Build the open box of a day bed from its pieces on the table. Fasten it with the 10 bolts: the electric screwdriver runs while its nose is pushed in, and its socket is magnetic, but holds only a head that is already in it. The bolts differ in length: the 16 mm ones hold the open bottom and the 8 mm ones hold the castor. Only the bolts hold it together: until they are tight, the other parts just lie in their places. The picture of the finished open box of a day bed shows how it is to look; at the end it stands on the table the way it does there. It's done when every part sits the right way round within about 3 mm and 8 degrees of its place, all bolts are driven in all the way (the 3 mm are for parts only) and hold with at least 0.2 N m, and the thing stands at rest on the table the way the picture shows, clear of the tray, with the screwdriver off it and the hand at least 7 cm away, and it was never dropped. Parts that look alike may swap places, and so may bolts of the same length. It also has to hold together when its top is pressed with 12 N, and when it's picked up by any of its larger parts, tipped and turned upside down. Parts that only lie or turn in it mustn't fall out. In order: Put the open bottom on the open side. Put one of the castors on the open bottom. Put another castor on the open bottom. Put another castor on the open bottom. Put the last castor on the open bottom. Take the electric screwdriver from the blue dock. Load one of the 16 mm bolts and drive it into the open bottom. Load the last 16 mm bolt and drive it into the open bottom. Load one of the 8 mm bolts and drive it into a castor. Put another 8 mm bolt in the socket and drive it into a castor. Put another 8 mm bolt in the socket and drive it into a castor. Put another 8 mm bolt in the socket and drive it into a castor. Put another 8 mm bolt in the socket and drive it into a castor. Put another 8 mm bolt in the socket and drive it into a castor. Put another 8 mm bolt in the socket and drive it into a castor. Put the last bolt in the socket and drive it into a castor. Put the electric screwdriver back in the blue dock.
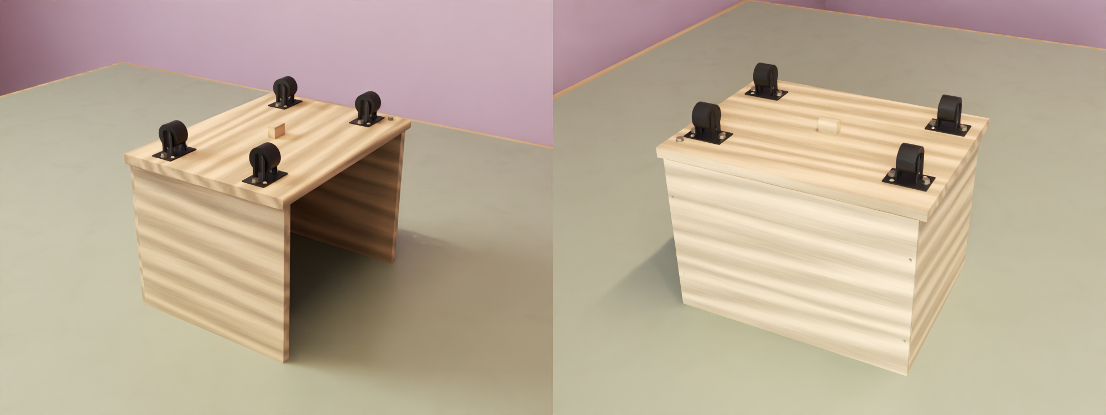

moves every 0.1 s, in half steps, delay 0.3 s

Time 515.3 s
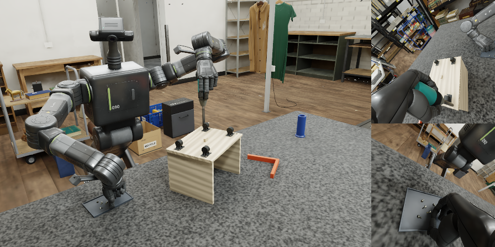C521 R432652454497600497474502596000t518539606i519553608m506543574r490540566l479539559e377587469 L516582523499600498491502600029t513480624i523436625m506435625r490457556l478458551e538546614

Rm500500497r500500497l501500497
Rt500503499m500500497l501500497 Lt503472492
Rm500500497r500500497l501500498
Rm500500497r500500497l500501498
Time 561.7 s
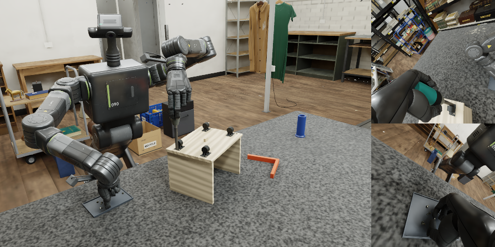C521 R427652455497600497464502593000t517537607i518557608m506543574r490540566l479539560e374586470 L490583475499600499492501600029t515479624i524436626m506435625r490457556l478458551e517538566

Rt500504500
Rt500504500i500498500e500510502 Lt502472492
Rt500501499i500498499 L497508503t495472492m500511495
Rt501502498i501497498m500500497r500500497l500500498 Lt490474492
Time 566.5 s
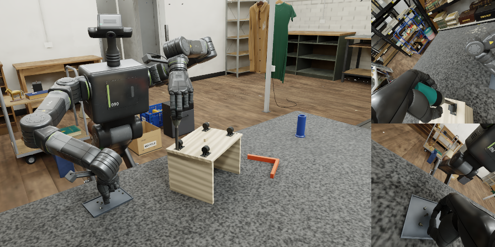C521 R427649455497600497464502593000t518539607i519552608m507544566r490541559l478541554e373586470 L492583476499600499492501600038t514483624i524430626m506430625r490460569l479461560e518538566

Li500501500m500505500
Lt500492499i499505498m500503498r500500499l500500499
Lt501481497i499509497m500507497r500500497l500500498
Lt502472493i498514495m499511494l501500497
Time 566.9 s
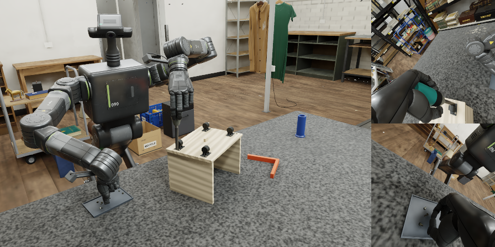C521 R427649455497600497464502593000t518539607i519552608m507544566r490541559l478541554e373586470 L492583475499600499492501600034t515484624i524435626m506435626r490460567l479461560e518538566

Lt502472493i498515495m499512495r500500497
Lr500500497l501499497
Lt502474493r500500497
Lr500500497l500500498
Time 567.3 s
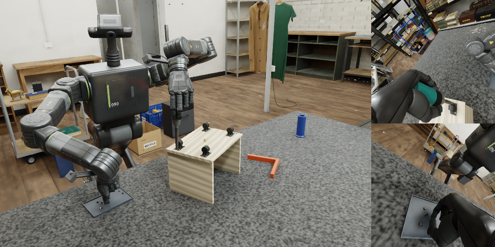C521 R427649455497600497464502593000t518539607i519552608m507544566r490541559l478541554e373586470 L492583476499600499492501600030t515480624i524436625m506436625r490460565l479461557e518538566

Lr500500497l500500498
Ll500500498
Lr500500497l500499498
Ll500499498
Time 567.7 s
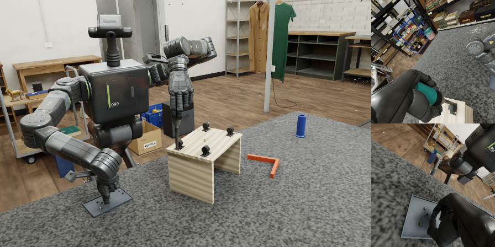C521 R427649455497600497464502593000t518539607i519552608m507544566r490541559l478541554e373586470 L492583476499600499492501600029t515480624i524436625m506436625r490460562l479460555e518539566

L498506502r500499497
L496500501l500499498
L496494501r500499498
L494490501r500499498l500499499
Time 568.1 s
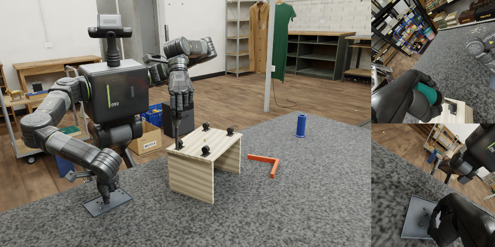C521 R427649455497600497464502593000t518539607i519552608m507544566r490541559l478541554e373586470 L492583476499600499492501600029t515480624i524436625m506436625r490460560l479459552e518539566

Ri501495497 L494488501
Lr500499498
hold
Lr500499499
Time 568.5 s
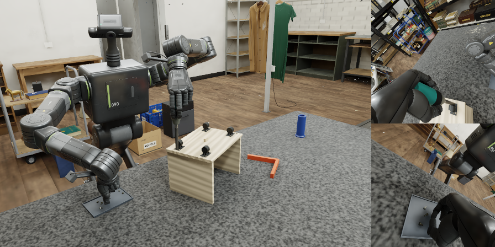C521 R427649455497600497464502593000t518539607i519552608m507544566r490541559l478541554e373586470 L491582475499600500492500600029t515480624i524436625m506436625r490459558l478458551e517538566

Lr500499499
hold
Lr500499499
hold
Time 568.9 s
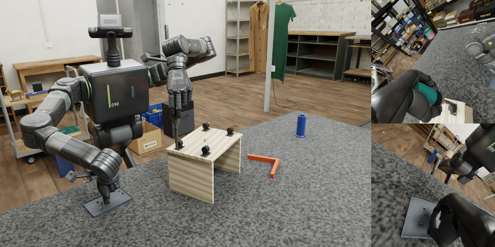C521 R427649455497600497464502593000t518539607i519552608m507544566r490541559l478541554e373586470 L491582475499600500492500600029t514480624i524436625m506436625r490458557l478458551e517538565

Lt503474493r500499499
hold
hold
hold
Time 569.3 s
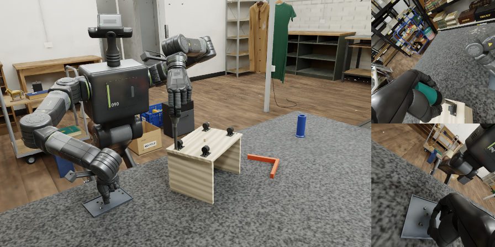C521 R427649455497600497464502593000t518539607i519552608m507544566r490541559l478541554e373586470 L491581475499600500492500600029t515480624i524436625m506436625r490458557l478458551e517537566

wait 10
Li497515495
hold
hold
hold
hold
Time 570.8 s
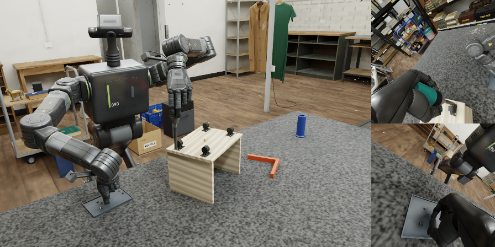C521 R427649455497600497464502593000t518539607i519552608m507544566r490541559l478541554e373586470 L491581475499600500492500600029t515480624i524436625m506436625r490457557l478458551e517538566

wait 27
R500494502 L501494504
R505484503501500496500 L500474502
R510470508502502491500 L498450502500502500500
R522448516509504475500 L486430503500518500500e482480494
R536432523516506462500 L471430507500536498500
R551424525521508446500 L457440508498552498500
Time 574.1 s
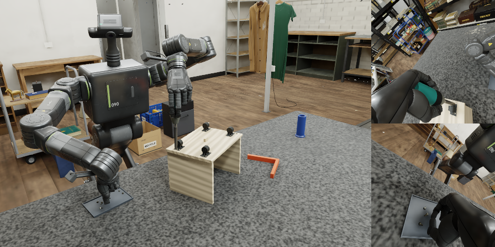C521 R428648455498600497464502593000t518539607i519552608m507544566r490541559l478541554e373586470 L491581475499600500492500600030t515480624i524436626m506436625r490457557l478458551e517537565

R558428530521510440500 L452456507498560498500t502474493
R562426529520510436500 L452464505500564498500
R562426529520510436500 L450462505500566498500
R565424532520510434500 L449462510500568498500
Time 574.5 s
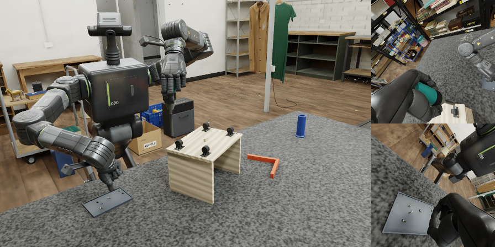C521 R435636459520598505468502595000t518539607i519552608m507544566r490541559l478541554e368583470 L487568475500600499512501599029t515480624i524436626m506436625r490457557l478458551e514535564

R563426535520510434500 L449462511498566500500
R563428535518508434500 L453466511498564498500
R563430533516508435500 L457474508498560498500
R560432531514508437500 L462486506500550498500e442494468
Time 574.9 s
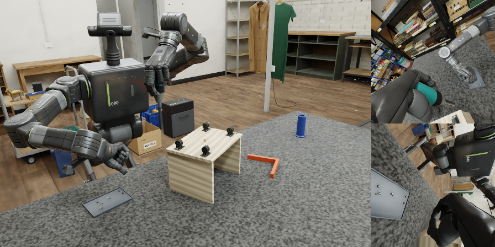C521 R448621464559580514475501597000t518539607i519552608m507544566r490541559l478541554e361586471 L480562473500600499552501585029t515480624i524436626m506436625r490457557l478458551e509537558

R556434530513508442500 L468500505500540500500e454492480
R542444523511506457500 L483516506500524500500
R528454516506504472500 L493524506500512500500e502506498
R512476509 L501530504500504500500
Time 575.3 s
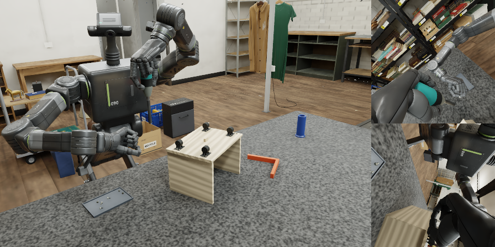C521 R460606470587546517481500598000t518539607i519552608m507544566r490541559l478541554e358592473 L472558471500600498582501558029t515480624i524436626m506436625r490457557l478458551e499538551

L501524504
R500496502 L498512502
L499502504m500511495
hold
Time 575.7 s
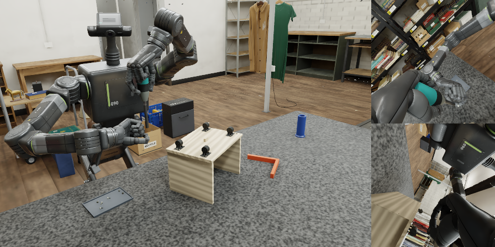C521 R466597472595526516483499599000t518539607i519552608m507544566r490541559l478541554e358596474 L470562471500600498588501548029t515480624i524436626m506436625r490457557l478458551e498538550

hold
hold
hold
hold
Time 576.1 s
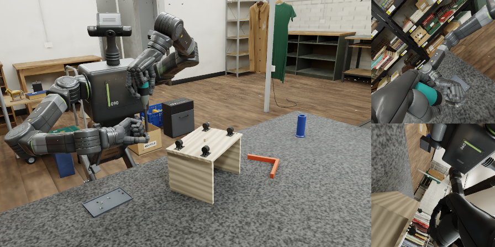C521 R466596472595526516483499599000t518539607i519552608m507544566r490541559l478541554e358596474 L469564471500600498588501548030t515480624i524436626m506436625r490457557l478458551e500540550

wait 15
L501498504
L501504504
L501508504
L501512504
L501508504
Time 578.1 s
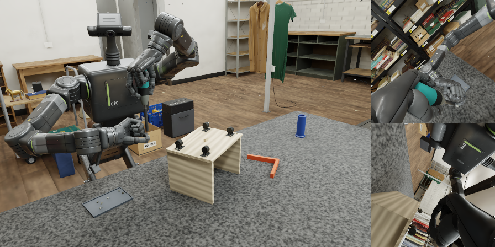C521 R466597472595526516483499599000t518539607i519552608m507544566r490541559l478541554e358596474 L470564471500600498588501548030t515480624i524436626m506436625r490457557l478458551e500540550

hold
hold
hold
hold
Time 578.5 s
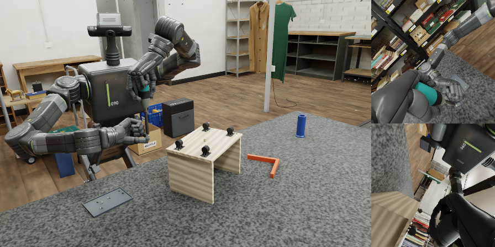C521 R466597472595526516483499599000t518539607i519552608m507544566r490541559l478541554e358596474 L470567471500600498588501548030t515480624i524436626m506436625r490457557l478458551e501541550

L501496504
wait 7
Rt500504498i501494496m500500501
Rt501509496i502491493 L502496508
Rt501514492i503486489m500500499r500501499l500500499 L503498512
Rm500500498r500501498l500500498 L505500513
Rm500500497l500501498 L505500513
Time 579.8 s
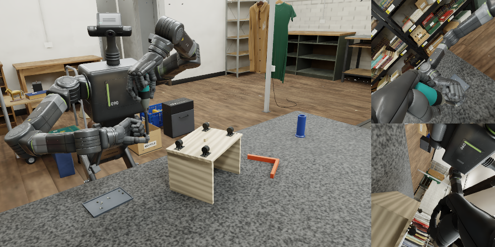C521 R466597472595526516483499599000t518539607i519552608m507544566r490541559l478541554e358596474 L470567471500600498588501548030t515480624i524436626m506436625r490457557l478458551e501541550

Rr500501498 L504500509
L501500504
Rm500501499 L498500502
Rr500500499l500500499 L498500502
